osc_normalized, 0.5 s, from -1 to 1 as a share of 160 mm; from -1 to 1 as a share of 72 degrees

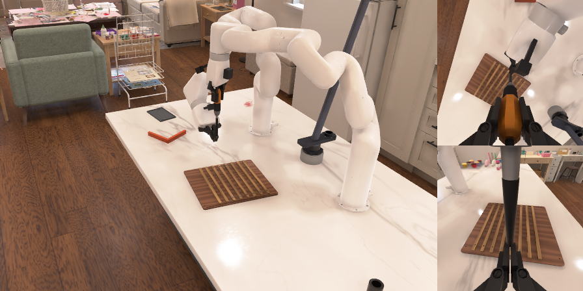R 409 -165 894, 0 89 -46, 100 0 0, 2. L 409 -141 1088, 2 -1 -100, -89 -46 -1, 27. Camera 1141 1253 1740, -41 -77 -49, -89 46 2

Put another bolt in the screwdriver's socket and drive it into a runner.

[-0.002, -0.001, 0.002, 0.000, 0.000, 0.000, 1.00, -0.007, 0.002, 0.000, 0.002, -0.001, -0.804, 0.97]
